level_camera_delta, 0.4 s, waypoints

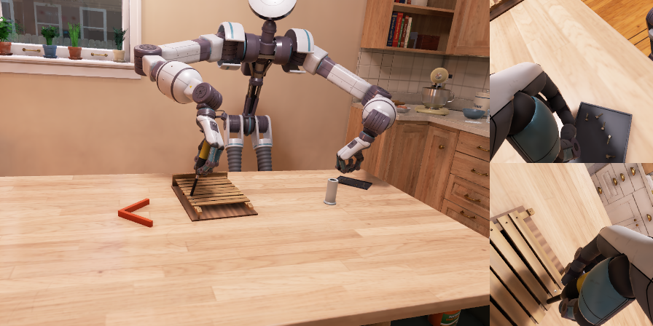R -120 402 1250, -37 92 -13, 55 11 -83, 20, tips 22 38 153, 34 78 154, 9 80 154. L 490 484 1581, 25 94 23, 94 -29 16, 0, tips 24 -49 133, 28 -65 135, 9 -56 78. Base. Camera 539, 2 29 96, 100 -8 0

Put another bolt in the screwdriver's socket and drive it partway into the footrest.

R505497504497500505485t501523492i498491497m499487495 L495481485496493466500t501497498i501504498m500500501 B500500500
